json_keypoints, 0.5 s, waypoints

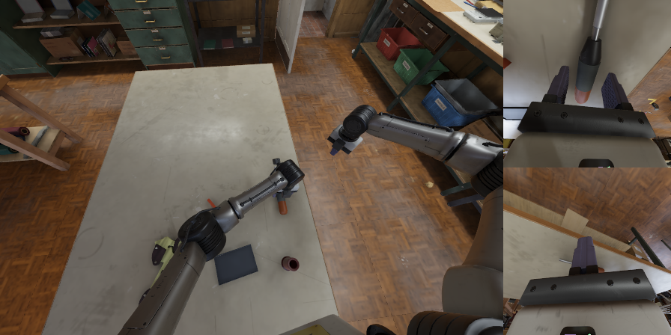R 500 -450 160, 0 0 -100, -89 -45 -1, 0. L 426 -207 50, 0 1 -100, -18 -98 -1, 55. Base. Head -16 62. Camera 222 -17 737, 45 -13 -88, -27 -96 0
{"right": {"points": [499.1, -450.7, 279.8, 508.6, -445.8, 159.8, 490.7, -454.8, 159.7]}, "left": {"points": [426.5, -208.4, 170.0, 419.6, -244.1, 49.6, 433.0, -169.9, 50.5]}, "base": [0.0, 0.0, 0.000], "head": [-0.275, 1.082]}

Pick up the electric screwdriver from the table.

{"right": {"points": [499.5, -450.6, 279.8, 508.9, -445.7, 159.9, 490.7, -454.8, 159.8]}, "left": {"points": [427.0, -208.3, 155.6, 420.0, -244.0, 35.1, 433.4, -169.8, 36.0]}}
